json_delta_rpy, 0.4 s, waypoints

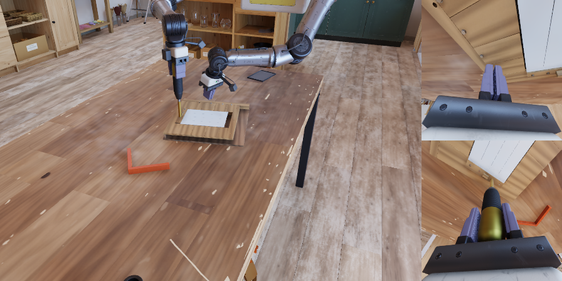R 631 -214 222, -1 1 -100, 57 82 0, 36. L 470 -156 79, -11 -28 -95, 93 -36 -1, 2. Base. Camera 1707 355 650, -80 -32 -51, -37 93 0

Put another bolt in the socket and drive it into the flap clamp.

{"right": {"position": {"x": -0.5, "y": -0.4, "z": -4.5}, "rotation": {"roll": -0.3, "pitch": -0.1, "yaw": -0.5}, "grip": 0.00}, "left": {"position": {"x": 22.9, "y": -6.7, "z": -20.8}, "rotation": {"roll": -2.6, "pitch": 0.2, "yaw": 10.0}, "grip": 0.05}, "base": {"forward": -0.4, "left": 0.0, "turn_left": 0.0}}
